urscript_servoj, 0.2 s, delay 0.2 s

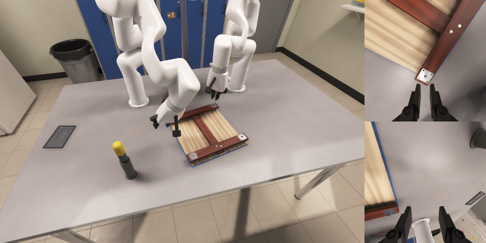R joints 45 9 -20 123 -11 74 17, 410 -215 128, -29 -39 -88, 28 -91 31, 50. L joints 21 -28 33 161 22 44 -14, 241 101 106, 0 -1 -100, -76 -65 1, 17. Camera 940 -231 658, -69 14 -71, 22 98 -2
servoj([0.7933, 0.1604, -0.3491, 2.1527, -0.1887, 1.2913, 0.3008]) # right
rq_move(112) # right
servoj([0.3646, -0.4815, 0.5762, 2.8165, 0.3855, 0.7744, -0.2487]) # left
rq_move(206) # left

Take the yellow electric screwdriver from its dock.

servoj([0.7259, 0.6122, -0.3880, 1.6175, -0.3013, 1.6685, -0.1971]) # right
servoj([0.3644, -0.4809, 0.5750, 2.8151, 0.3857, 0.7761, -0.2507]) # left
